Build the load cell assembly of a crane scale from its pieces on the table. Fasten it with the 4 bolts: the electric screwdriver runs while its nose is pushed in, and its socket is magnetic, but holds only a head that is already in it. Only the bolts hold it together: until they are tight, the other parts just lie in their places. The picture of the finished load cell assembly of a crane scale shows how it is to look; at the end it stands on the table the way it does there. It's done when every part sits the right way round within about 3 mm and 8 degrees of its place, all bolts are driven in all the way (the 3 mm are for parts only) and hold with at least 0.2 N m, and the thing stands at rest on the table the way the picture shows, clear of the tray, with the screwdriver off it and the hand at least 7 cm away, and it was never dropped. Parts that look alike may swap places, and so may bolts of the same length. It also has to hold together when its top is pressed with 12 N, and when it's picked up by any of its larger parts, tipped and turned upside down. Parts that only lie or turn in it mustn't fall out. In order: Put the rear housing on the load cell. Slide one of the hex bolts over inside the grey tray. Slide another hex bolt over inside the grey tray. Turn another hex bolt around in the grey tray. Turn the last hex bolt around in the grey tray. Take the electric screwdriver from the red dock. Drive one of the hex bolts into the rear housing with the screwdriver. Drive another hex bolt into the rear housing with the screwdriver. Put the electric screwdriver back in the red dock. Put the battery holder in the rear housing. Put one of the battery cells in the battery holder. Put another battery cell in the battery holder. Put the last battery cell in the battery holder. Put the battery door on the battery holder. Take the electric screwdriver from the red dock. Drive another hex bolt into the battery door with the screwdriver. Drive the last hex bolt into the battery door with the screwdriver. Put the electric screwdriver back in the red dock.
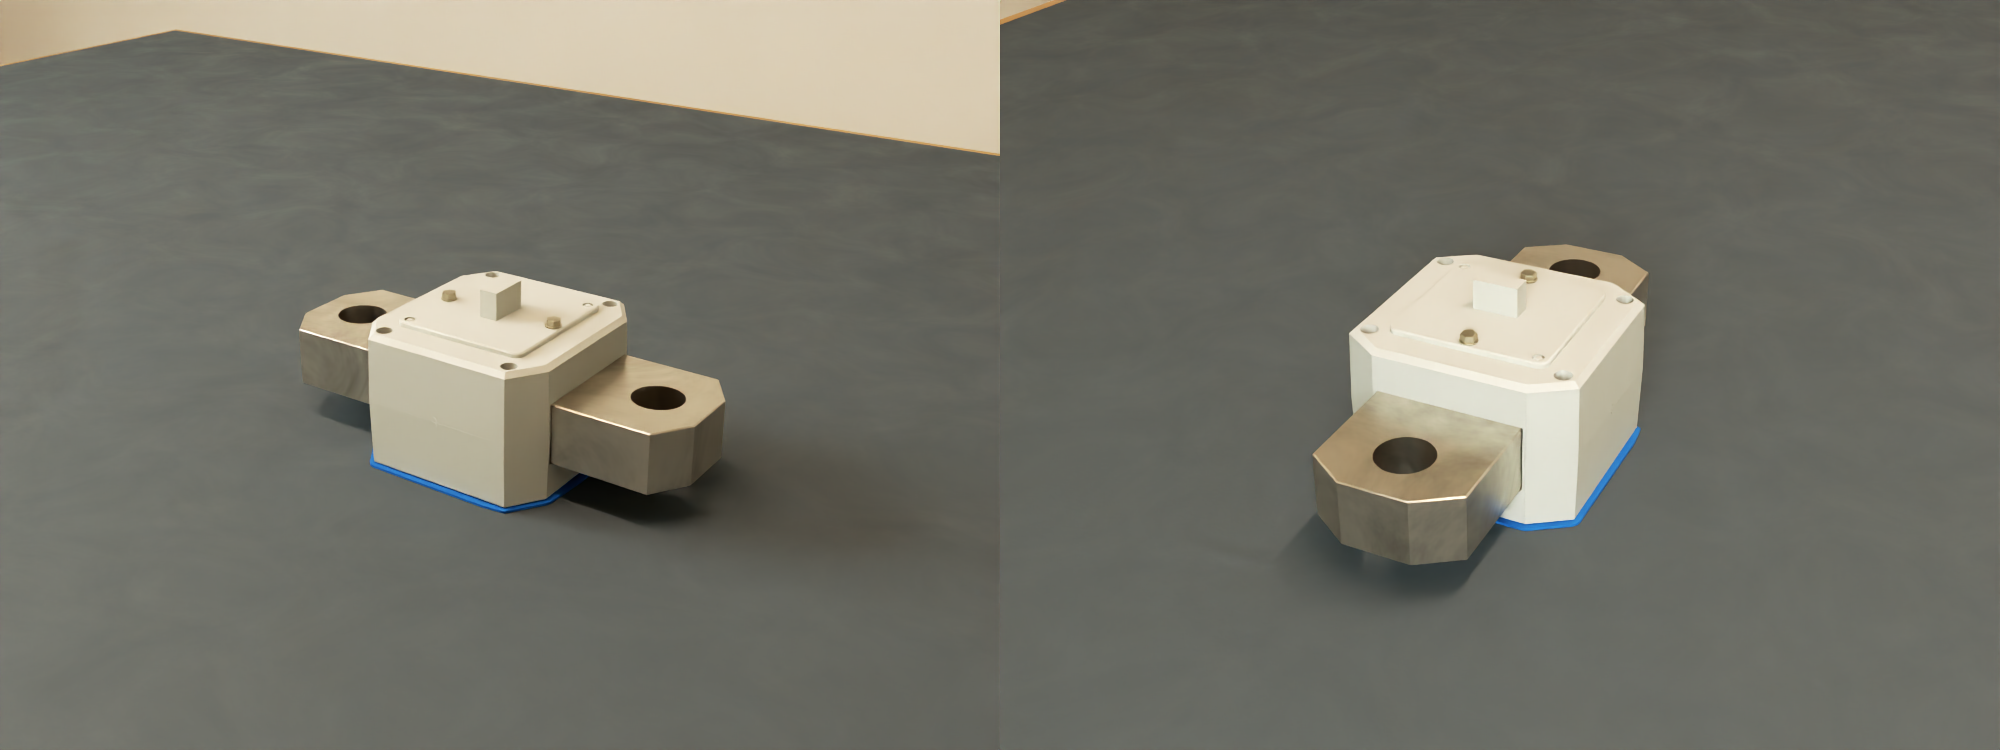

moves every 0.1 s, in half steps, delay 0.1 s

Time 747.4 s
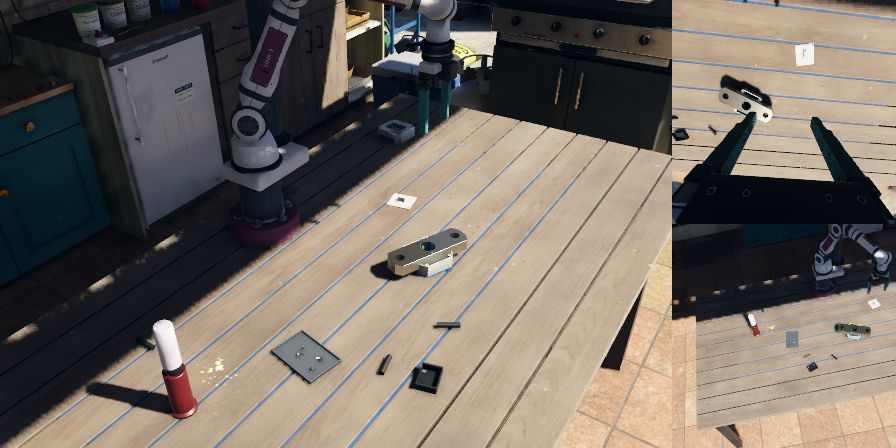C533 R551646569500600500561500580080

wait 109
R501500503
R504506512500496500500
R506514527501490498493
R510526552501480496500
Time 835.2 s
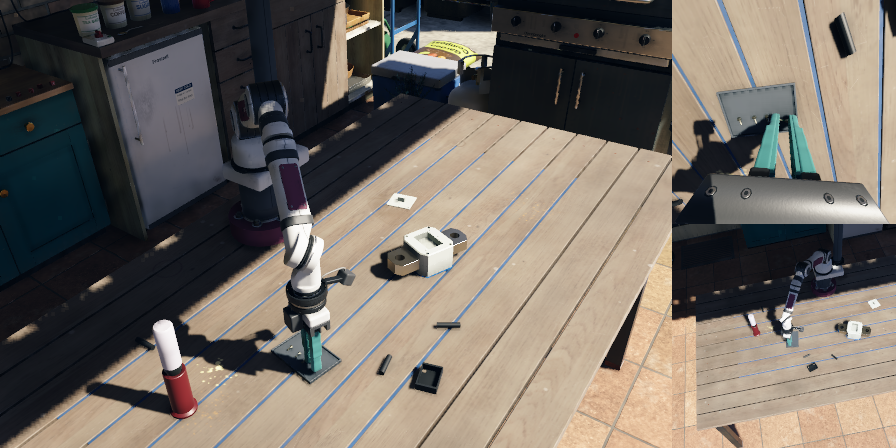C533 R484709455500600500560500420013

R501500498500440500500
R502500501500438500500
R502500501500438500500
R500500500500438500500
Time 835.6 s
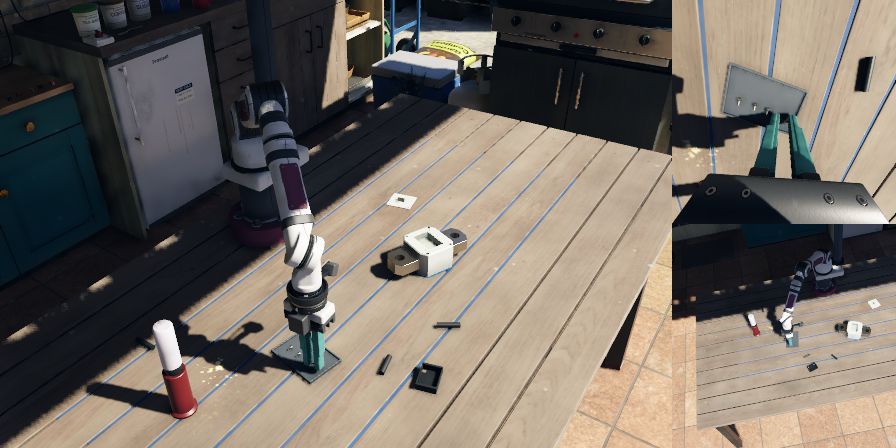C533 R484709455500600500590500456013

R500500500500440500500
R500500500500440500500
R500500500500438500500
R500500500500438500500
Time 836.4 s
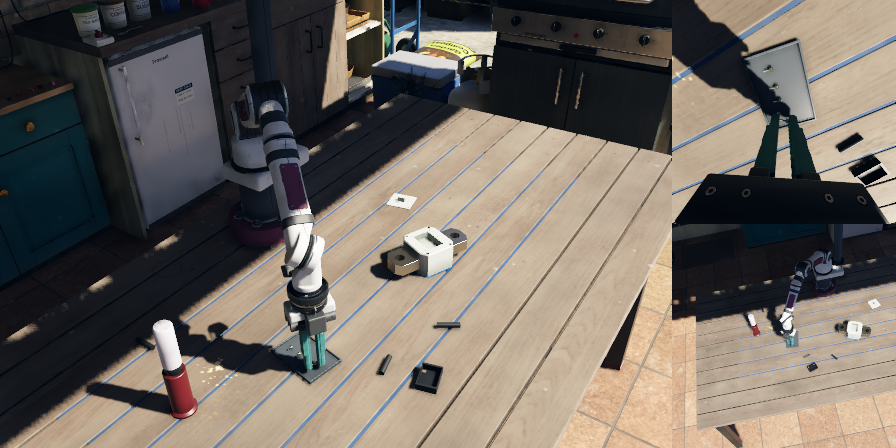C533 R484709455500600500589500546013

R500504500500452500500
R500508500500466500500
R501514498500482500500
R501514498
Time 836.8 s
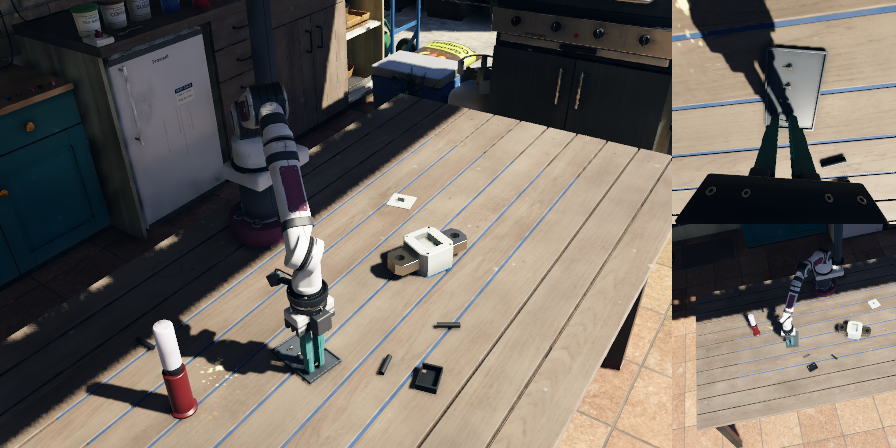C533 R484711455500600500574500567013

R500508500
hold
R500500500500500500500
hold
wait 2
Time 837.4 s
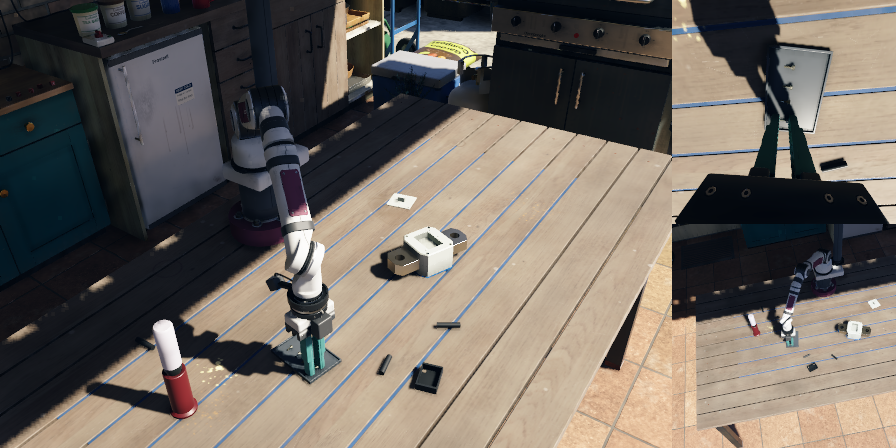C533 R484712455500600500574500568013

hold
R500500500500500500515
R500500500500500500504
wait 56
R500488500
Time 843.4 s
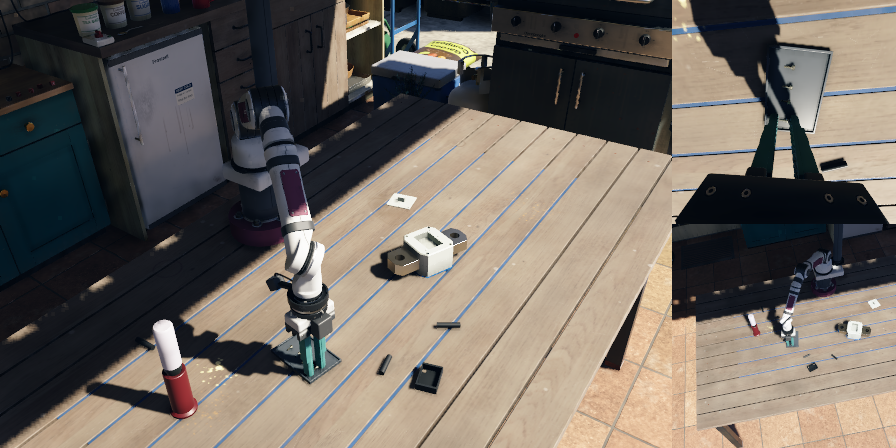C533 R484712455500600500574500568017

R498474499500500500506
R489452496498498499500
R477430492499496497508
R467416491499494497500
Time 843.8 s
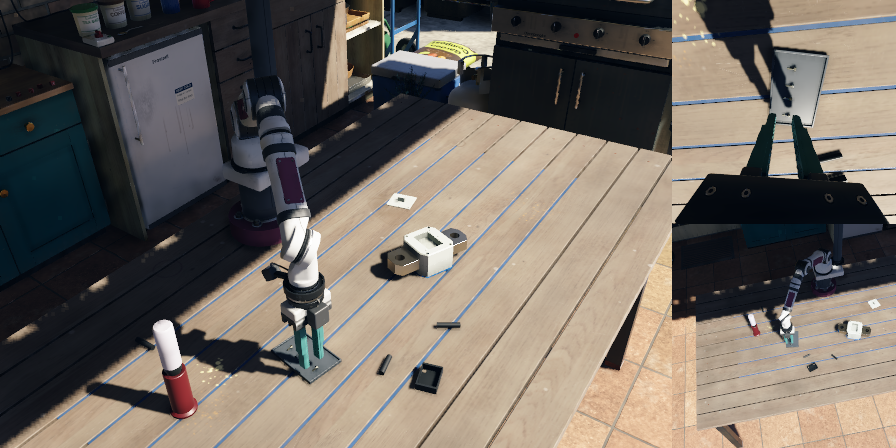C533 R482702454501600499573500569030

R458412493497492497508
R454412493497492497500
R451414490499492496509
R450416486499492496500
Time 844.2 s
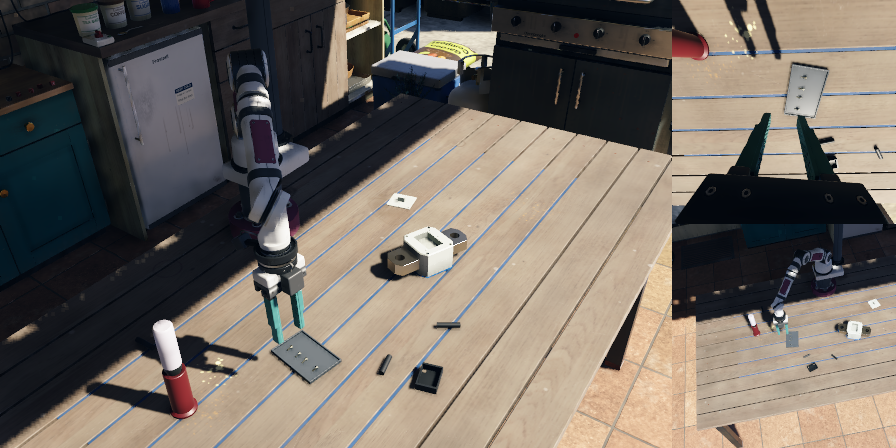C533 R472683452505600496569500573047

R448420485497492497510
R442424483497490497500
R437430481496488494505
R428438481496488494500
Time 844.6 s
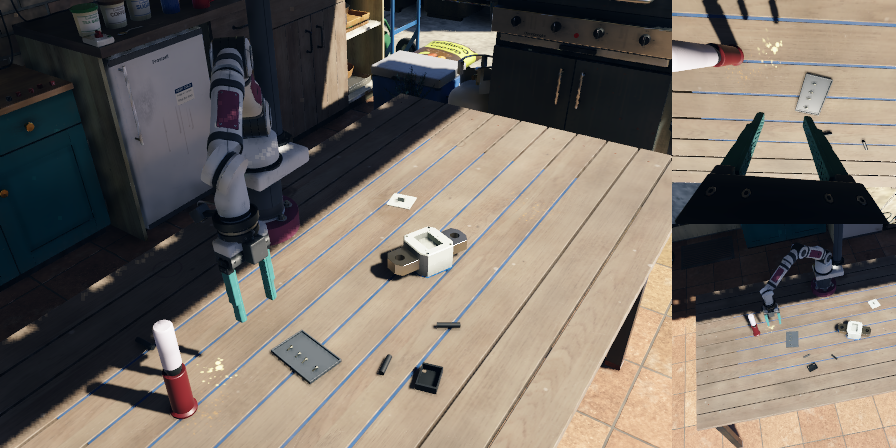C533 R460666449509599494563499578062

R423444479496488494500
R415458476494486494500
R411474475494486494500
R413496476494486494500
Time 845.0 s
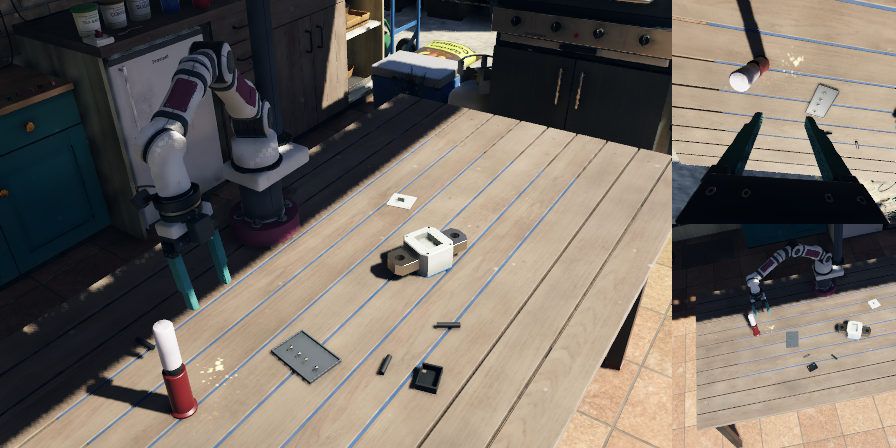C533 R442656444515598491555499584062

R418516479494486494500
R432530482494488494500
R448534485495492496500
R464528488496496499500
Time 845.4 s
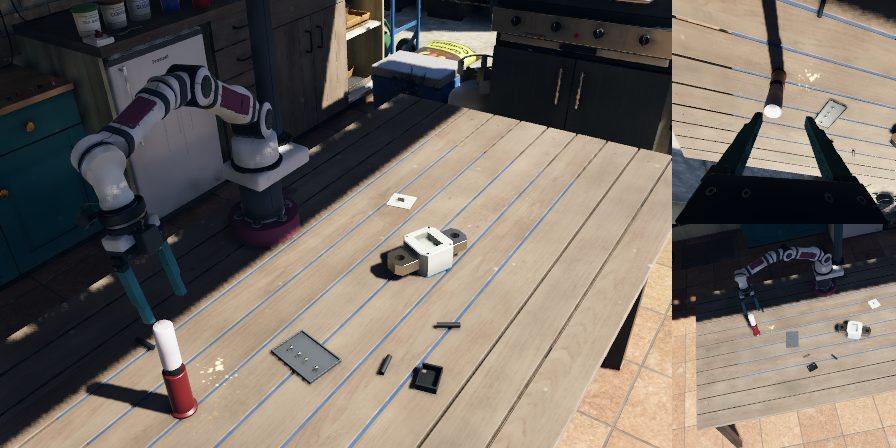C533 R427661440521597489547500588062

R480518491498496499500
R489508494
hold
hold
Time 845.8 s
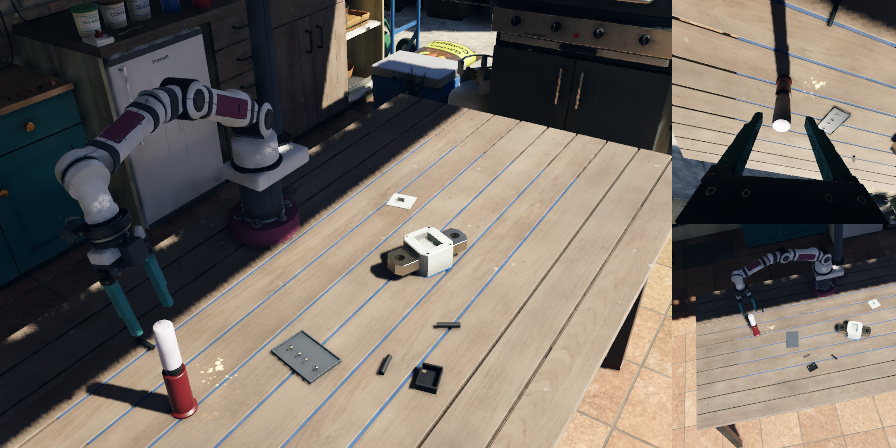C533 R424664439521597489545501589062

hold
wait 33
R500502500500500500496
R503508497
R506518496500500500491
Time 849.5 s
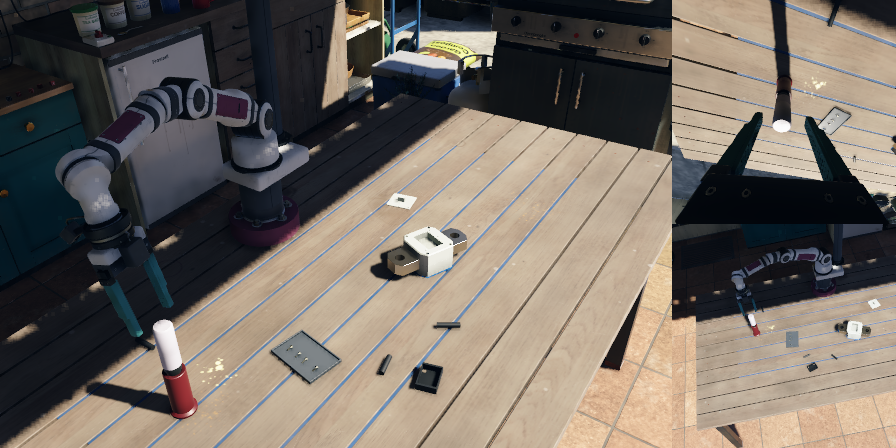C533 R424664438521597489545501589058

R509534492
R514550490500500500491
R514558490
R514560490
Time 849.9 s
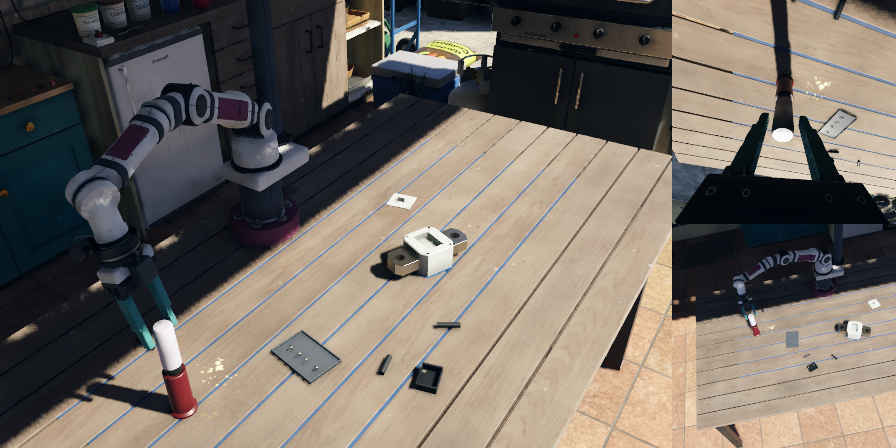C533 R427674437521597489545500589044

R513560492
R513554494
R508540494
R505526497
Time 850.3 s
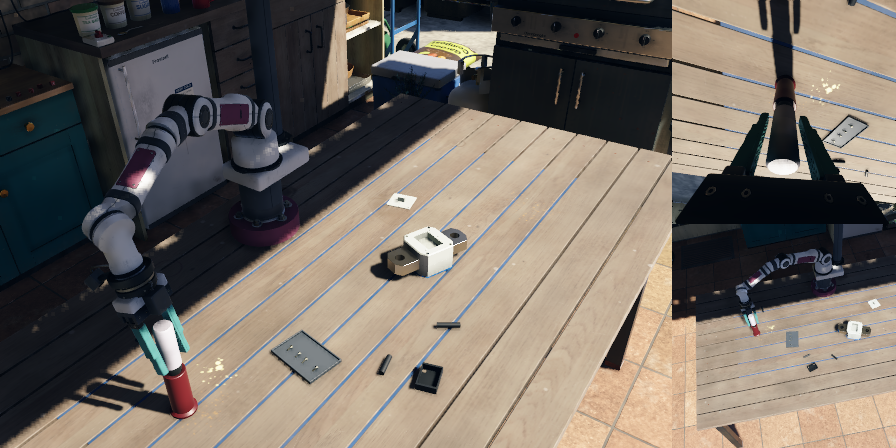C533 R430686435521597489545500589044

R503514499
R501504498
hold
hold
hold
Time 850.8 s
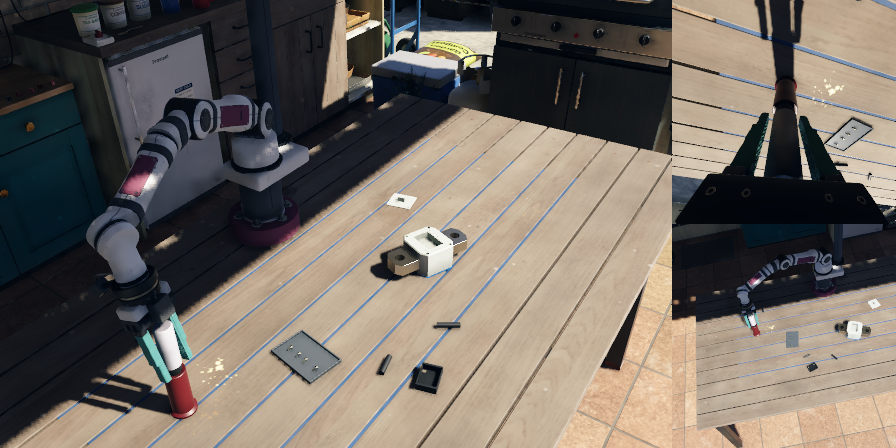C533 R430687435521597489545501589044

R500500500500500500460
R500500500500500500460
R500500500500500500460
hold
R500500500500500500467
hold
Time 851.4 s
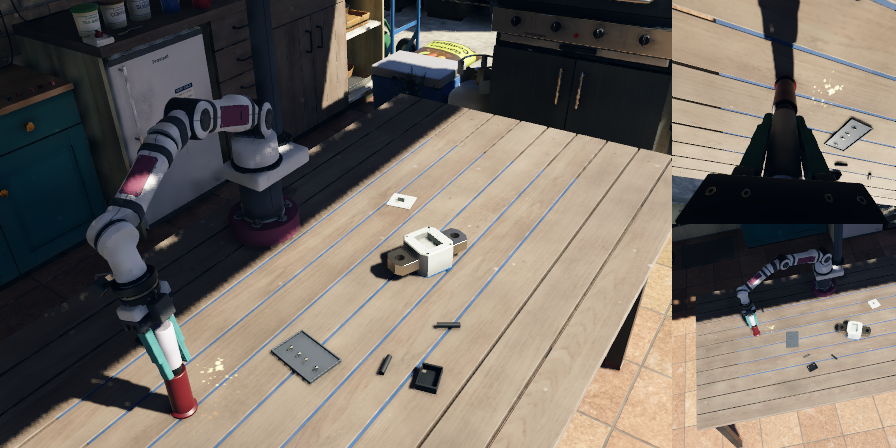C533 R430687435521597489546500589033

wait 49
R500494500
R498482499
R498460499
R500434500
R502418501
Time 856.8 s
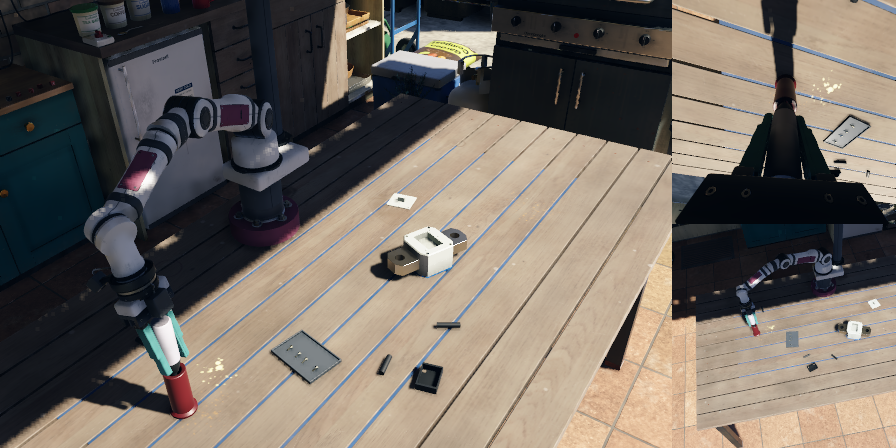C533 R430682435521597489546500589033

R502412501
R510420508501498503500
R530438518499492510500
R549460529498486518500
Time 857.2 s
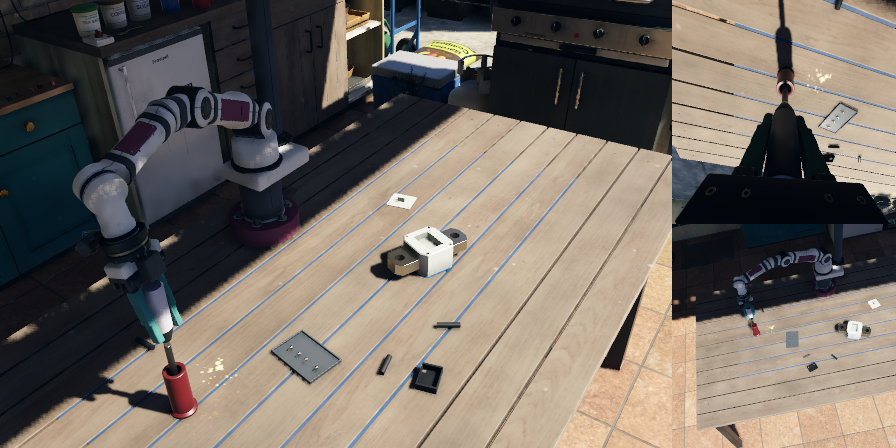C533 R431664436519597489545502590033

R563482538499484523500
R572498543498482527500
R575506548497480528500
R574510550496480526500
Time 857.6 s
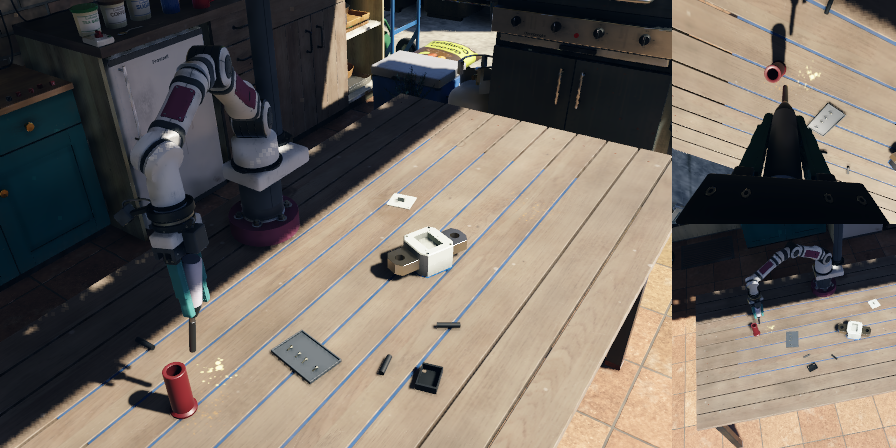C533 R446661444502599487532512594032

R568516548496480526500
R565522547494480525500
R564522549494480525500
R563522552492480525500
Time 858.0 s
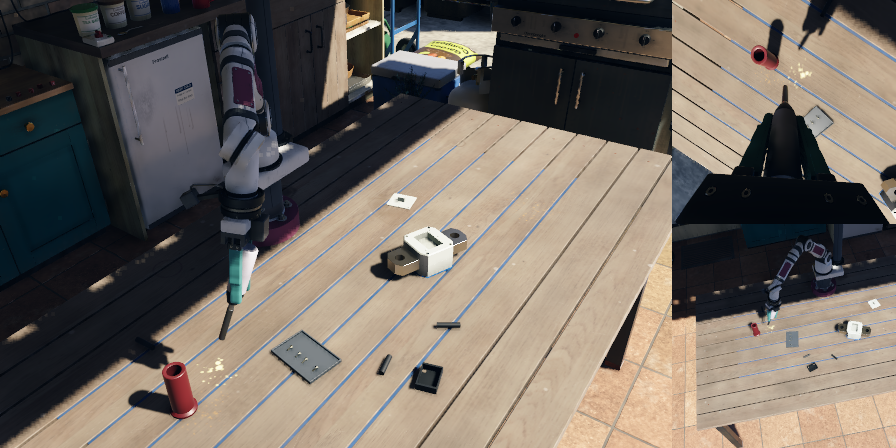C533 R460666455484597481514522597033

R560528556492480525500
R557536557490480524500
R558540555488482523500
R560546554488482523500
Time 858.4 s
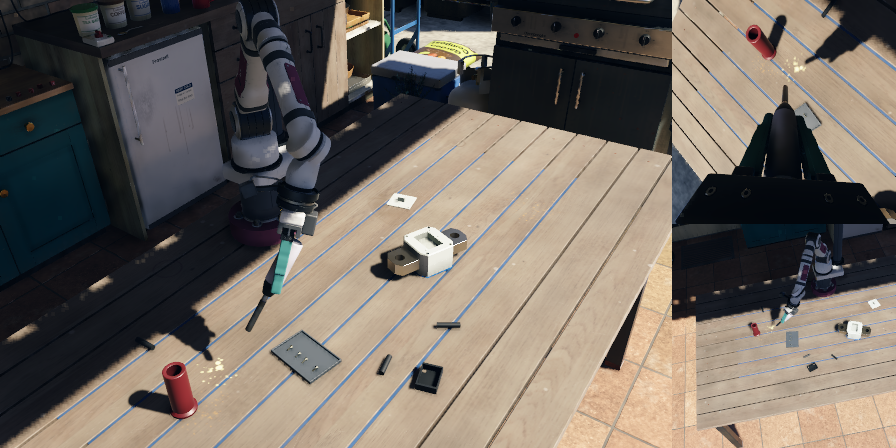C533 R473673467470590469494531595033

R559552551488482523500
R555554552487482521500
R549554554487482519500
R545552549488484517500
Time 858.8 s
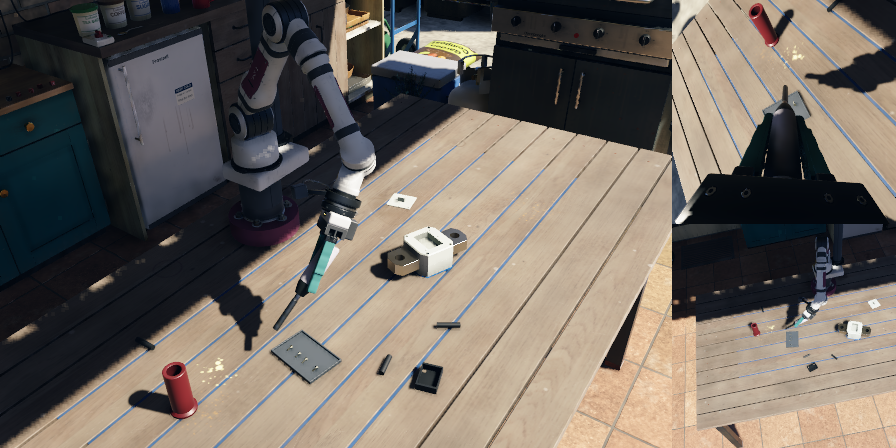C533 R486684478460579454474538589033

R537546540489486513500
R525536527492490510500
R500500500500500500500
hold
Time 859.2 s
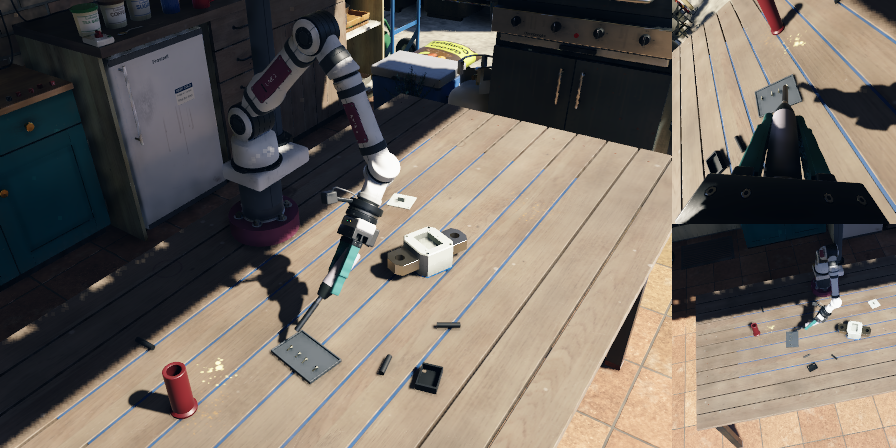C533 R493693486457572445462541583033

hold
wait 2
R500498500
hold
R503502503
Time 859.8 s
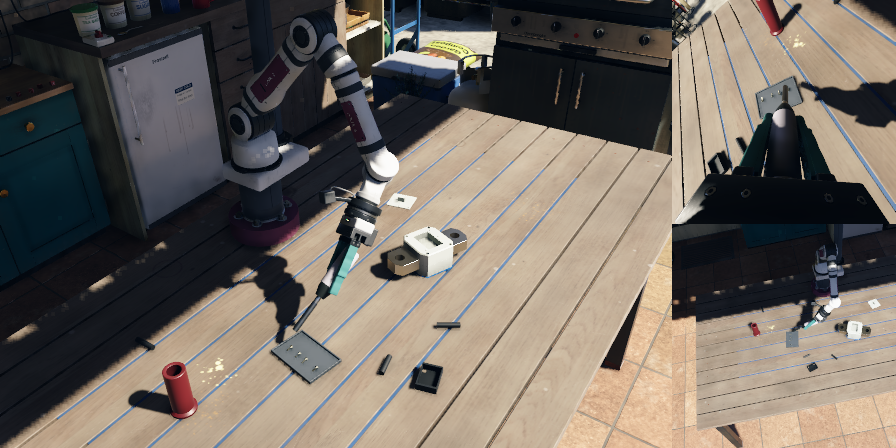C533 R491691484457573447465541584033

R506506506497498503500
R510512509496496505500
R511514512497496503500
R508512509497496501500
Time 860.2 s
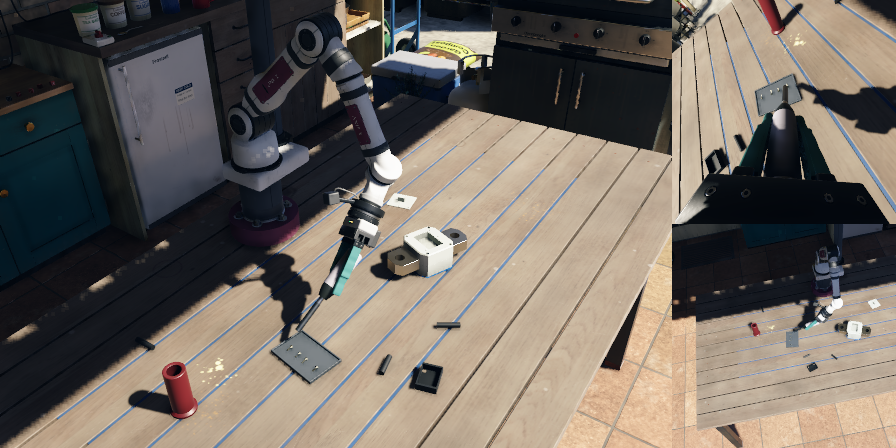C533 R493693486457571444462542582033

hold
hold
hold
hold
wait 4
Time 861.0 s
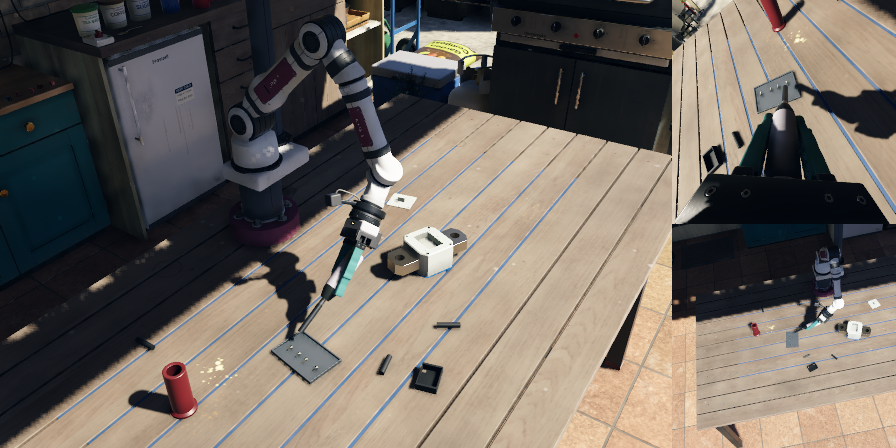C533 R494694487457571443461542582033

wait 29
R500500500
R496508499
R492516497
R491522497503500499500
R493522496
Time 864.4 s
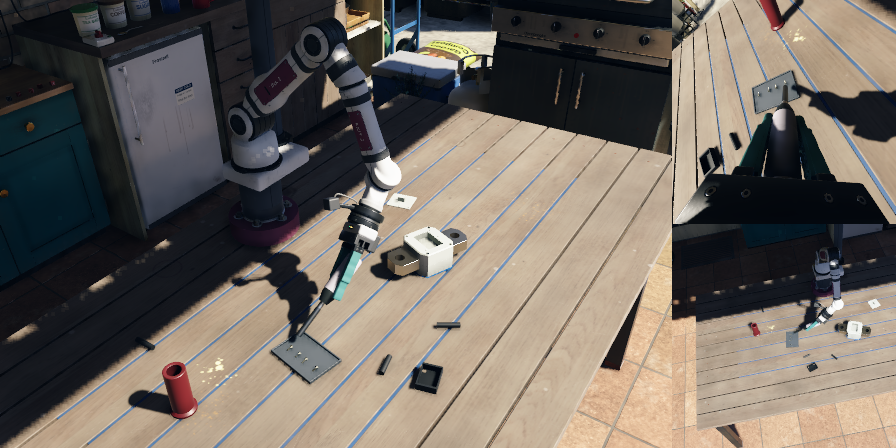C533 R492698486458571444461542582033

R497514497
R499506497
hold
R500502500
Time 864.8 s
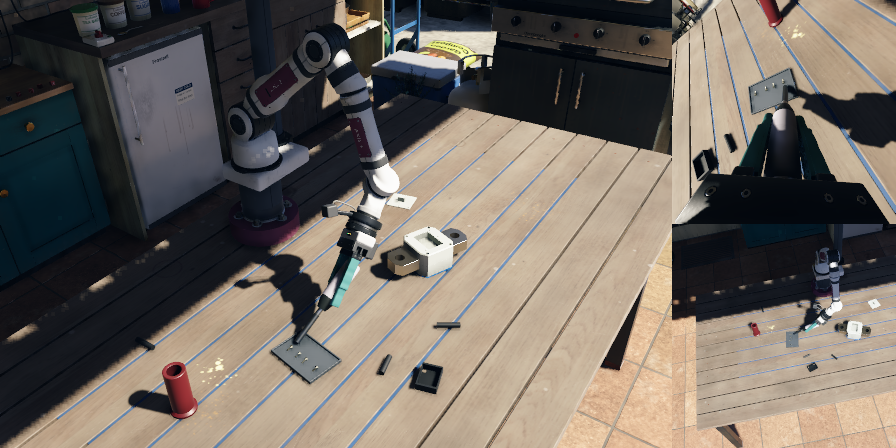C533 R492700486457571444461542582033

hold
hold
hold
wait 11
R499500502507494504500
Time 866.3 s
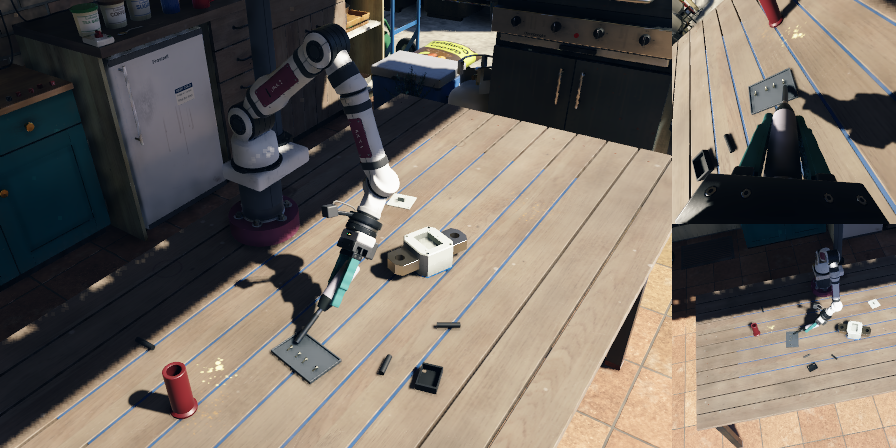C533 R492700486457571444461542582033

R499498502515488511500
R499498502518486515500
R499500502518484516500
R499502502518482516500
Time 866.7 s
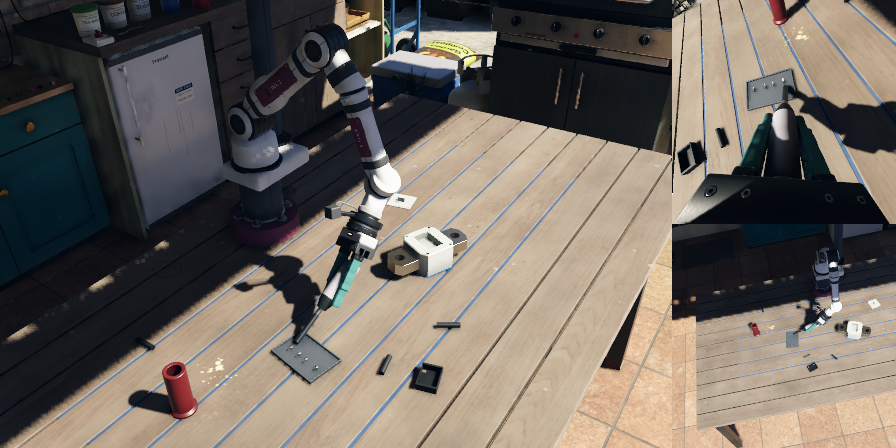C533 R491700486455573448449527582033

R499502502520484517500
R499502502515488511500
hold
hold
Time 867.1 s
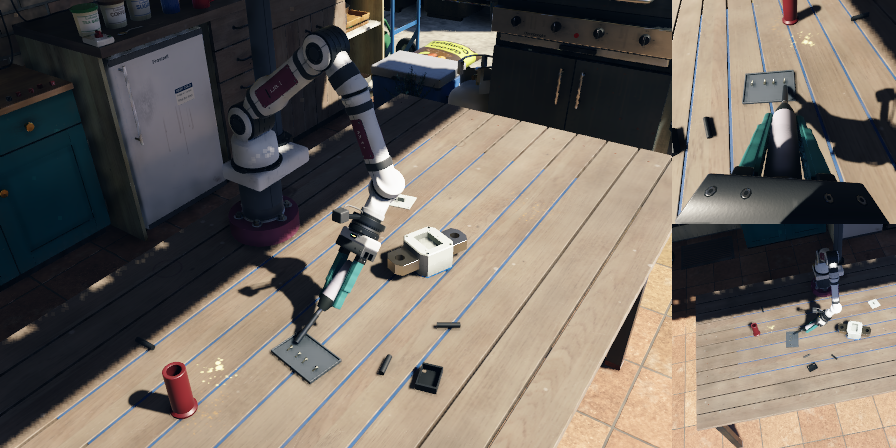C533 R491700486453573450440515579033

hold
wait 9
R502500501503500499500
R500500500509494505500
R499500502515486511500
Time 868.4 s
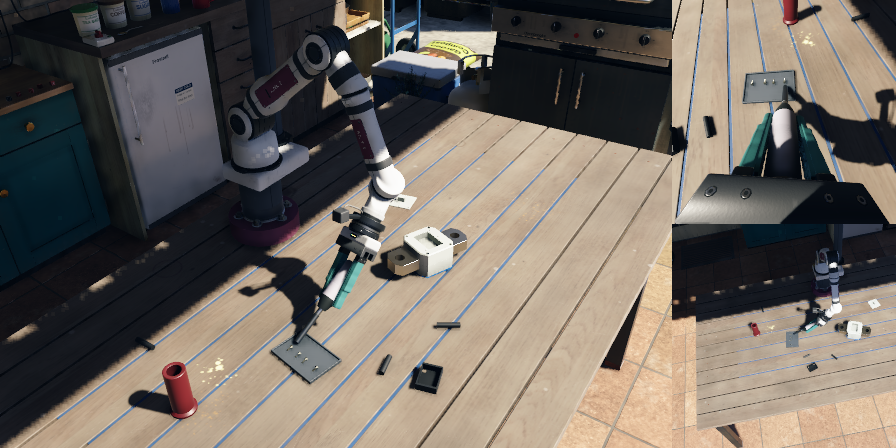C533 R491700486452573451438512578033

R499500502518484516500
R499500502520484517500
R499500502520484515500
R500500500520484515500
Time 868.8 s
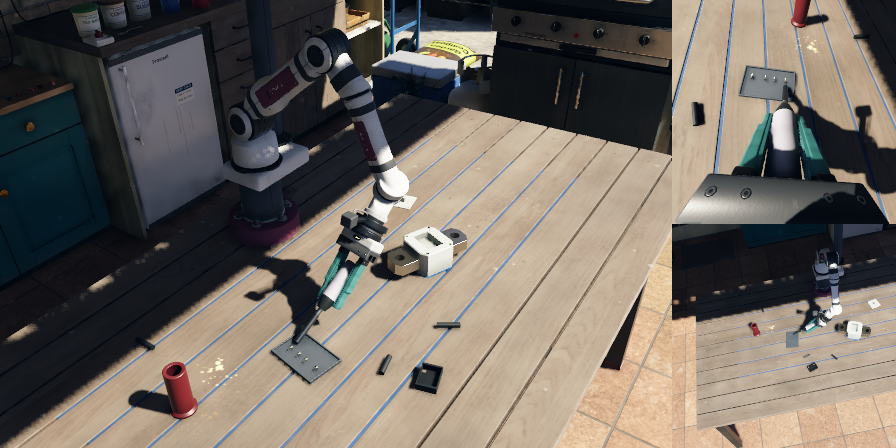C533 R491700487449573456429493570033

R500502500514488509500
hold
hold
hold
